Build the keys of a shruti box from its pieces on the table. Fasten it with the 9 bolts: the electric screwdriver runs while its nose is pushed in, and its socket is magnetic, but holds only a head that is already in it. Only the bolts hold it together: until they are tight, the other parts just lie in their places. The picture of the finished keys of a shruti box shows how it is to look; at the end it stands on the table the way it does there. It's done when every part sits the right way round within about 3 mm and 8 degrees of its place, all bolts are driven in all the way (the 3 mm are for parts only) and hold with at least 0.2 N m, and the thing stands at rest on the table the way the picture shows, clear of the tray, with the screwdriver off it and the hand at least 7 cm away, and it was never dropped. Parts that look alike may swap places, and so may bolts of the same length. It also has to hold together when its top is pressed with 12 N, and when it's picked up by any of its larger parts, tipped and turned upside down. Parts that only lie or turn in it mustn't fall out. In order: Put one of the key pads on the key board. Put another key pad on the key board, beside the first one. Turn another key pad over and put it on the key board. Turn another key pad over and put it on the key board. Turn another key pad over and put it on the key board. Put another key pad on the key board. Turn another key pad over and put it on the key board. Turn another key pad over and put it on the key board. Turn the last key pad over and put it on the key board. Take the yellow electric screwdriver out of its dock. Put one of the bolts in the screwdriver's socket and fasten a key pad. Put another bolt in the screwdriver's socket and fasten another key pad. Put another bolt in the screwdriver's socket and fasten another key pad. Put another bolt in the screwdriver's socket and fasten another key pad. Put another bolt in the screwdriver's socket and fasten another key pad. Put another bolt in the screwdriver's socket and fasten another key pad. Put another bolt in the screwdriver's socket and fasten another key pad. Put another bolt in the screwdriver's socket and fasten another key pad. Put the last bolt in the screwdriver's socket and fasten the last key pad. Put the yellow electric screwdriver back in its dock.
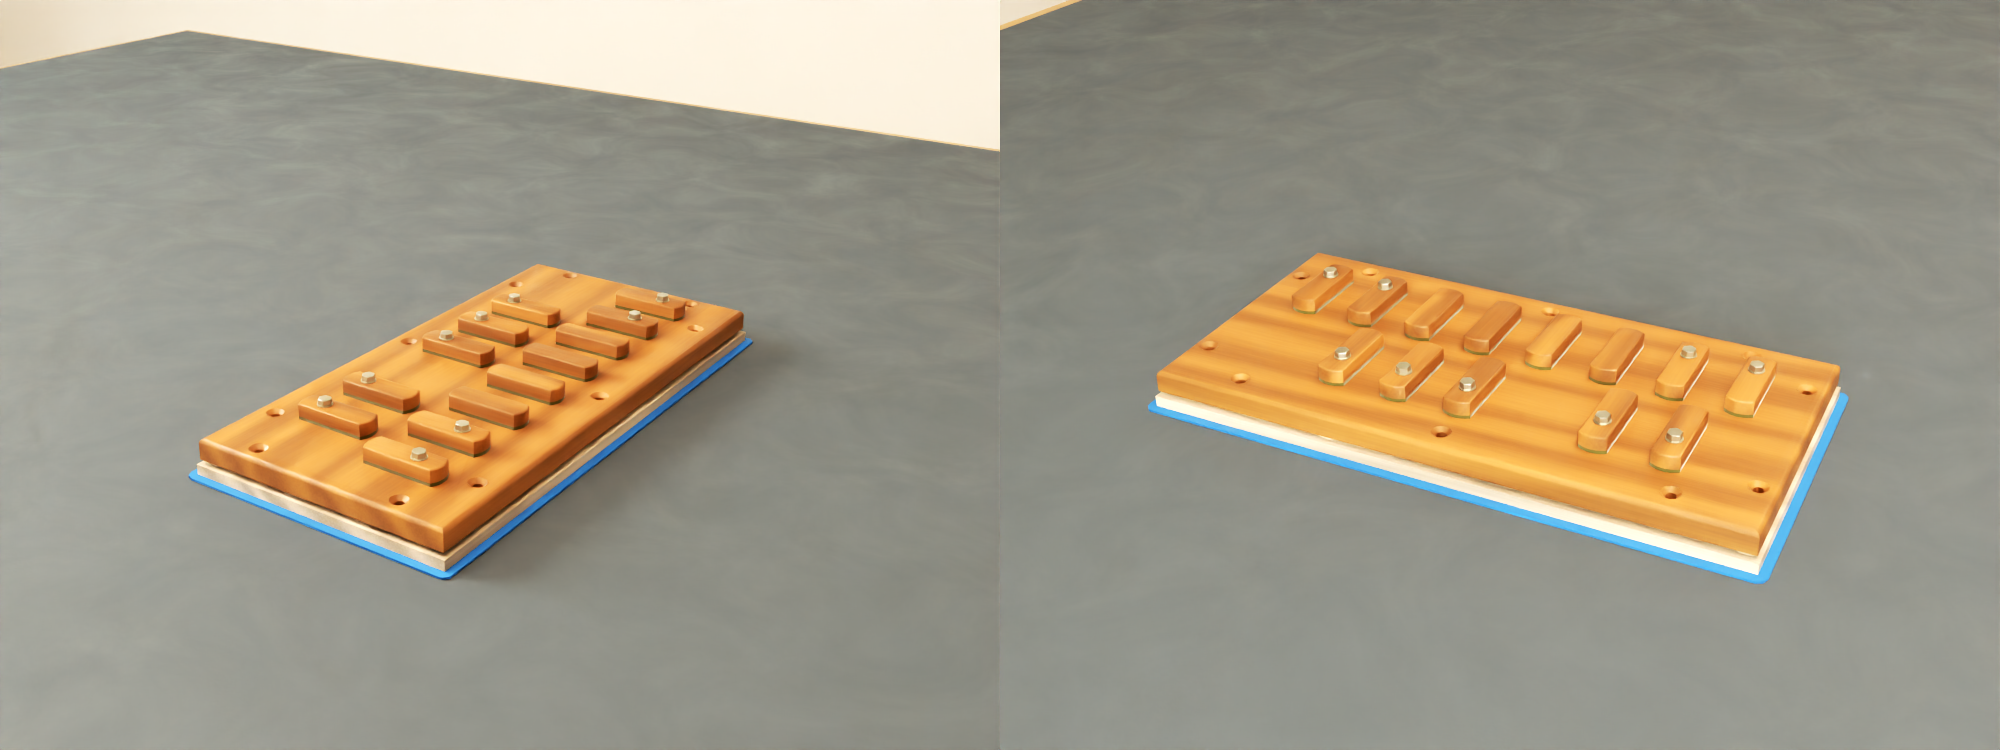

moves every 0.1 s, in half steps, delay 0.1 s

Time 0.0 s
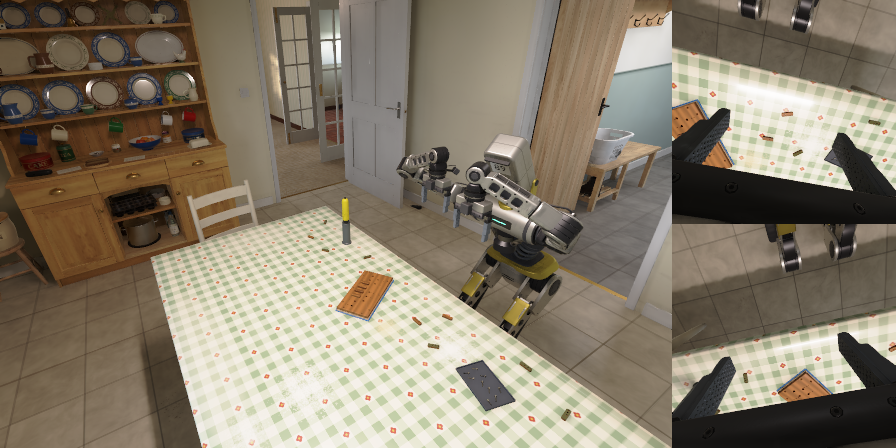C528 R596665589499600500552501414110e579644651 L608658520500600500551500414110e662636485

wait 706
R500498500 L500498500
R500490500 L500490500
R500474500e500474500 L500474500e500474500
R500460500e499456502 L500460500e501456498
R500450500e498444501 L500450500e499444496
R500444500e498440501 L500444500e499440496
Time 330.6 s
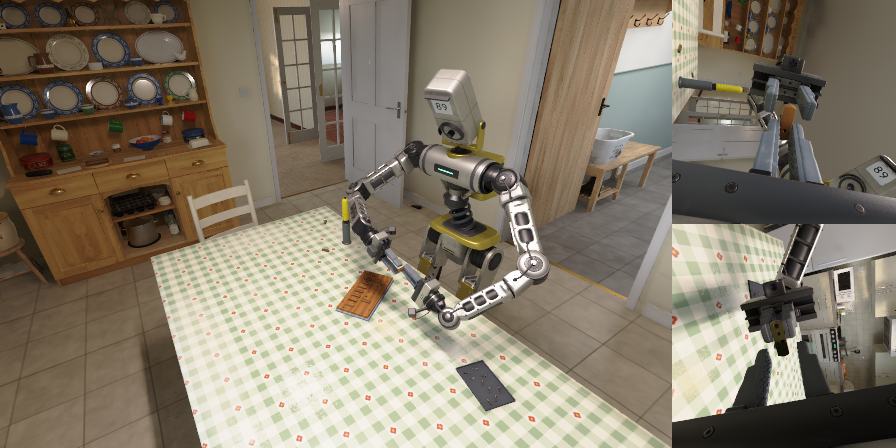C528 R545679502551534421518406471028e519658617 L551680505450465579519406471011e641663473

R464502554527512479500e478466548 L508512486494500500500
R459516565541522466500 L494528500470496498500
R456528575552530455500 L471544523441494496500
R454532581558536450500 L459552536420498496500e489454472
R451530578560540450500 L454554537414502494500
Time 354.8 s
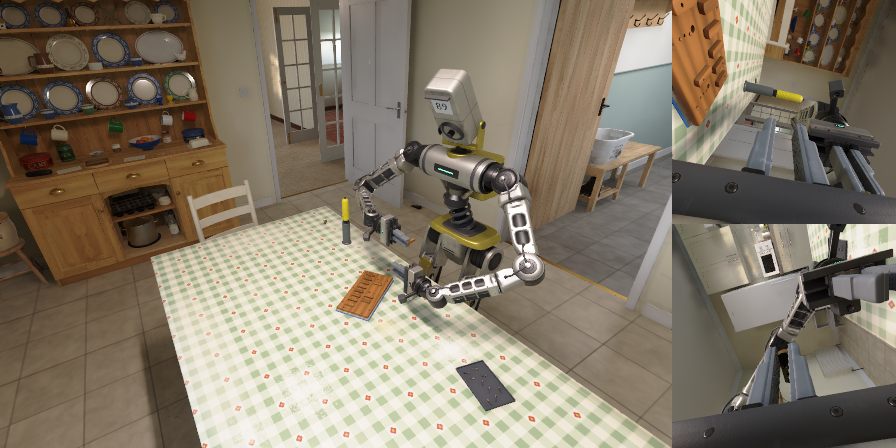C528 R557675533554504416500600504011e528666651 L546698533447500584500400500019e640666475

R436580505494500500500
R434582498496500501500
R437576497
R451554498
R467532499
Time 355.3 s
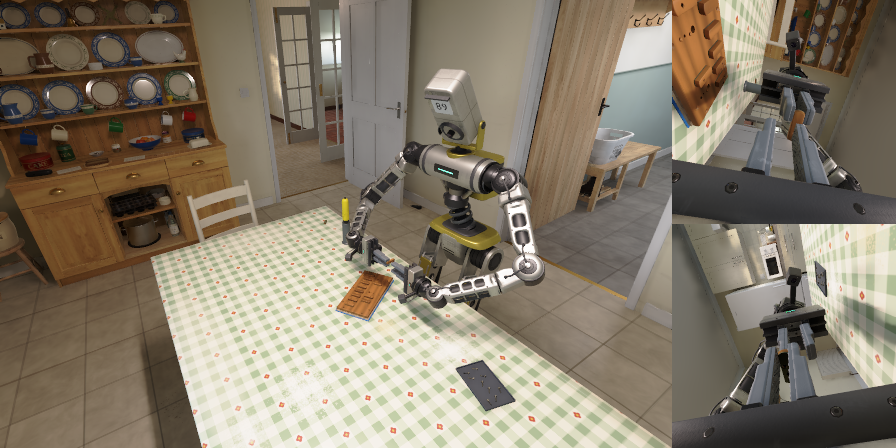C528 R540696534554499416500600499011e535676645 L545698533446500584500400500019e640666475

hold
R496502499500500500500
hold
hold
R500500500
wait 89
L490502507
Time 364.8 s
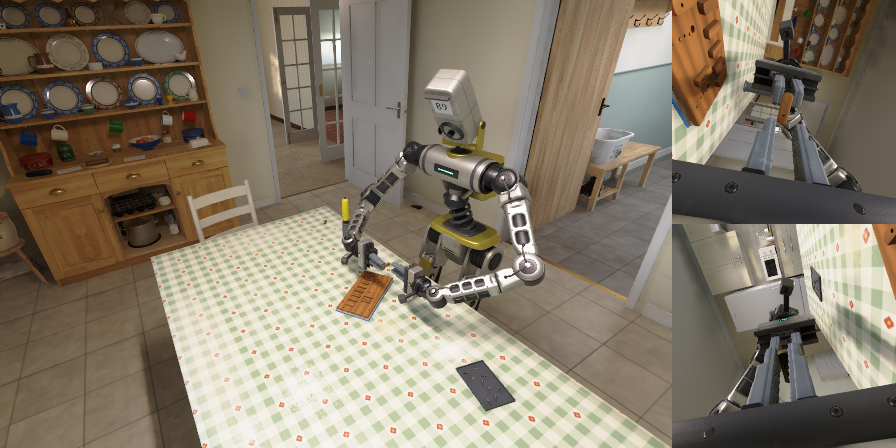C528 R537698534554500416500600500011e535676643 L546698533447500584500400500019e640666475

L477504516
L473502521
L479500521
L488500513
L496500505500500500481
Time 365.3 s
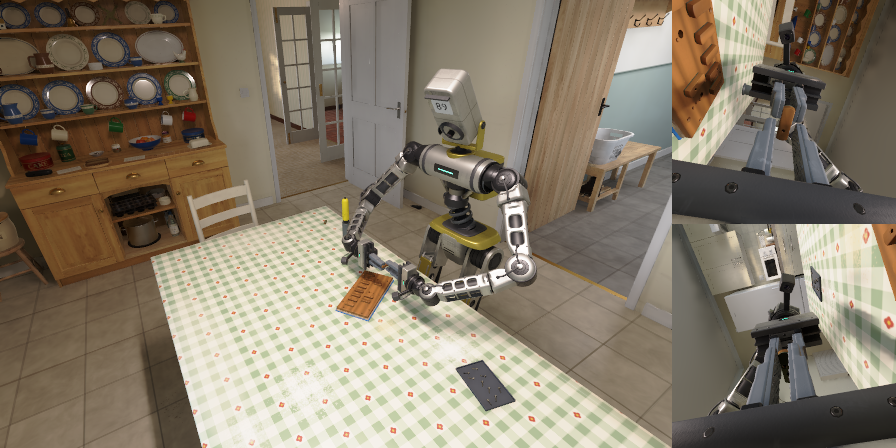C528 R537698534554500416500600500011e535676643 L541699537447500585500400500019e635668477

hold
hold
hold
hold
hold
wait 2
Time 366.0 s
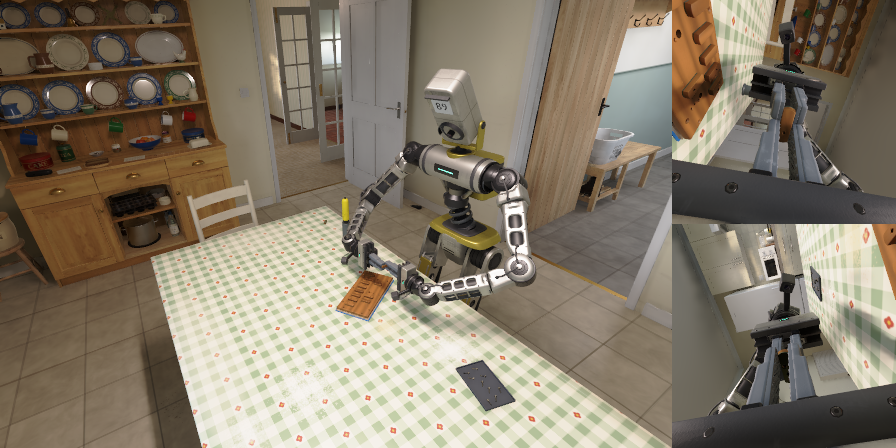C528 R537698534554500416500600500011e535676643 L540699537447500585500400500011e635668478

R500500500500500500517
hold
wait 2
R499500502
R492500512
R484498527
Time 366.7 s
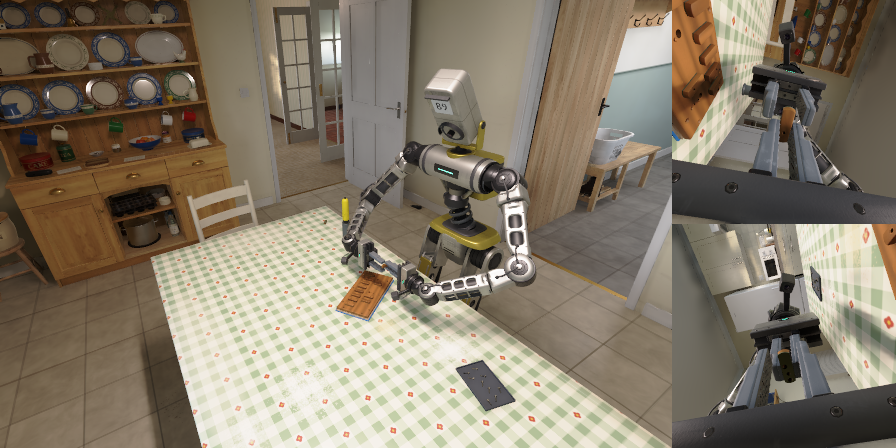C528 R537698534554500416500600500028e535676643 L540699537447500585500400500011e635668478

R493488531501500502500 L505502491498500499500
R516474525502500507500 L509504482494500500500
R543456510507500512500 L499514487468502501500
R563440497510498515500 L485530500437506501500
R565430498511498520500 L476536504421512500500
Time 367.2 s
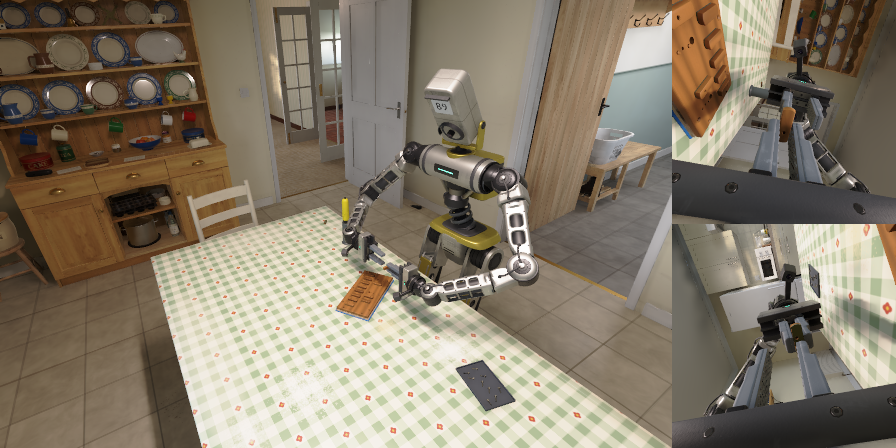C528 R540693539553505416495600503028e534672651 L541700535447508584500400510011e635666475

R559430506514498525500 L475538499419516500500
R537428523517496530500 L476536497418522497500
R513426543522494533500 L474534495418528495500e382384500
R481442561523494536500 L474532490419534494500
R455464572522494533500 L476534491418538487500
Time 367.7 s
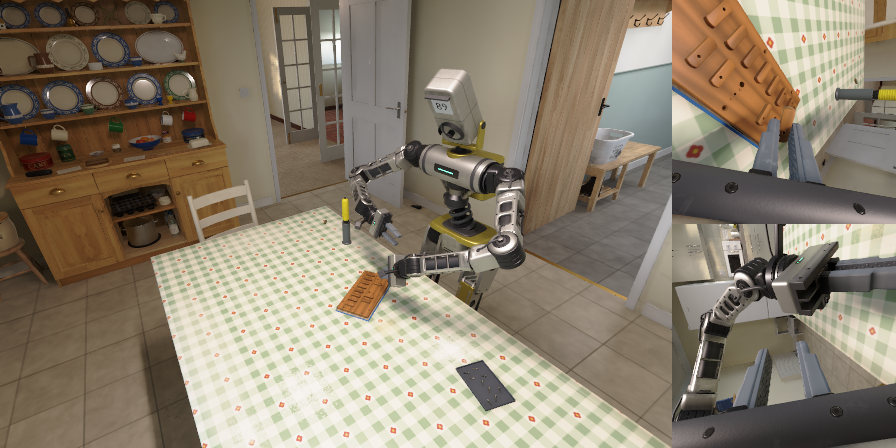C528 R552674544551530420470594516028e522651660 L535710535462566564509433574011e613641469

R434484577519492528500 L475530487420542481500
R424492578516492523500 L475526485426546477500
R421500573515492521500 L479528488438542476500
R420504571513492518500 L483534493450534478500
R420512571514492516500 L490538497469524485500
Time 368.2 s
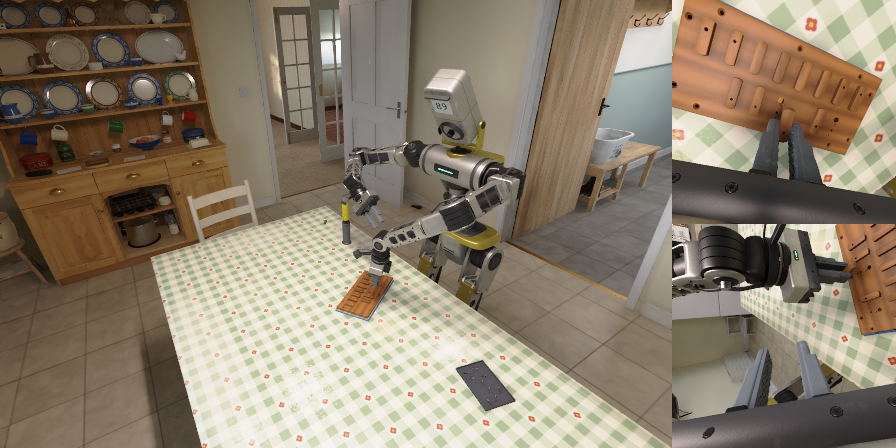C528 R534669564544556430446579529028e524635673 L528718532492599514538489592011e582623490

R417518572512494516500 L496536499486512492500
R420520571512494516500 L501526498
R424522570512494516500
R426522570513494514500 L500502500
R425522572513494514500
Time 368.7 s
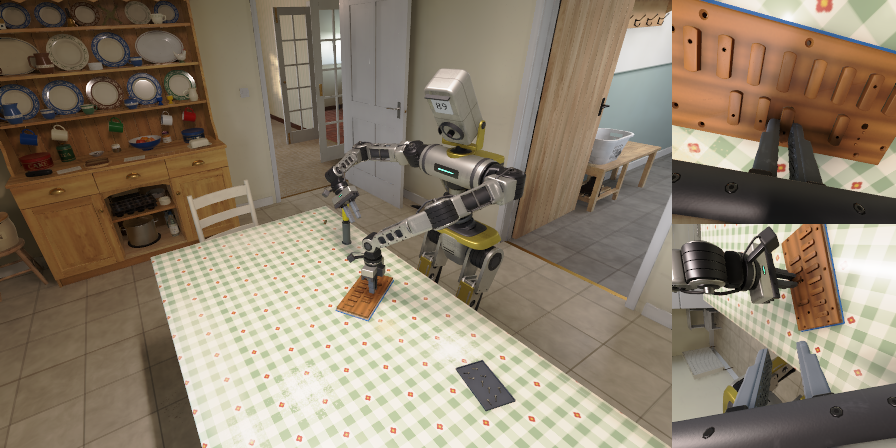C528 R513673583538570440433566533028e528630678 L527725531501600500547500588011e576628500

R424524570511494513500
R425528568511494513500
R428532569513492514500
R432534572513492514500
R433534575513494514500
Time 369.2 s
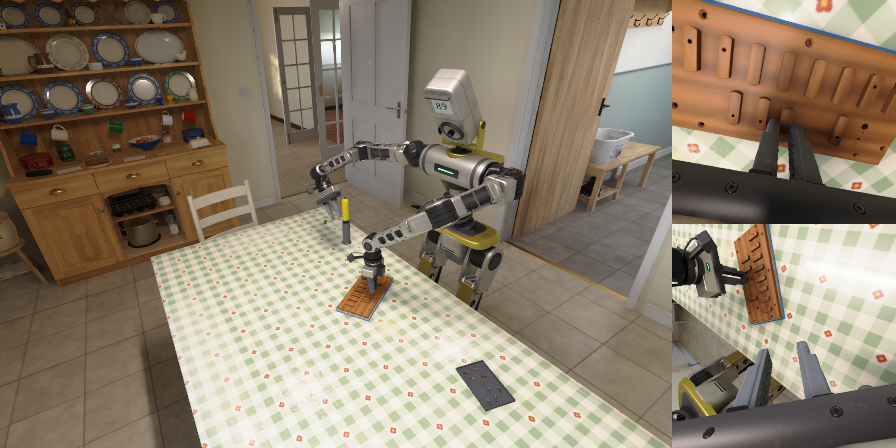C528 R493680602532580450423553535028e528630678 L527725531501600500547499588011e576628499

R437534576513494514500
R441534577513492512500
R443534577513492512500e491500489
R445534582513494514500
R448536587513494514500
